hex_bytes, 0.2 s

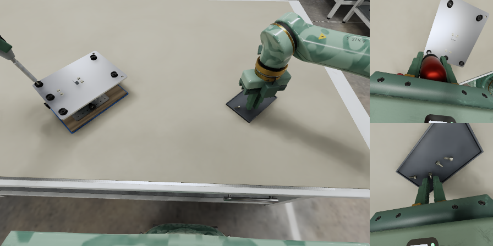R 207 426 316, 1 100 -8, 99 0 15, 11. L -423 242 356, 16 96 22, 81 0 -59, 36. Base. Camera 454, 0 86 51, 100 0 0

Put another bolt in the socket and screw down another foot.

7F980386F8017EF7F9E717F280082A800800800FFF800800800
